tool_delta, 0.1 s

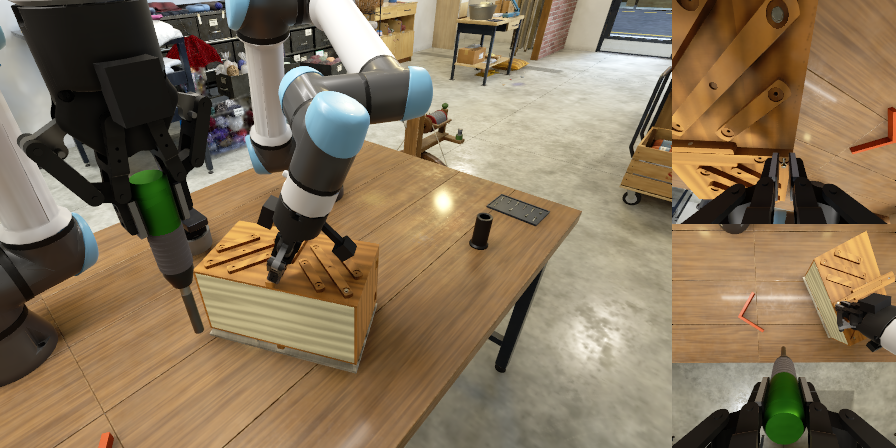R -159 164 278, 0 100 1, 69 -1 72, 31. L -105 412 475, -38 92 10, -24 0 -97, 10. Camera 619, -1 57 82, 100 3 0

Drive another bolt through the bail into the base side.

R516524509500500500490 L500500499
